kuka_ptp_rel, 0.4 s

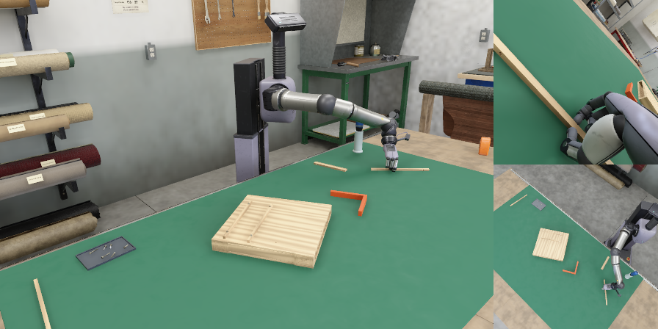R joints 95 25 58 59 -106 -81 117, 619 -242 -4, 0 0 -100, 20 -98 0, 0, tips 15 30 89, 16 49 90, 5 37 53, -9 35 48. Torso joints 658. Base. Camera 620 -1881 654, -35 86 -37, 93 36 -4

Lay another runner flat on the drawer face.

PTP_REL {A1 0.40, A2 -0.37, A3 -1.36, A4 -0.04, A5 1.00, A6 0.71, A7 0.28}
GRIP(0.0)
SET_index({index_x 0.5, index_y -1.2, index_z -0.3})
SET_ring({ring_x 0.0, ring_y 0.9, ring_z -0.7})
SET_torso({t1 1.9})
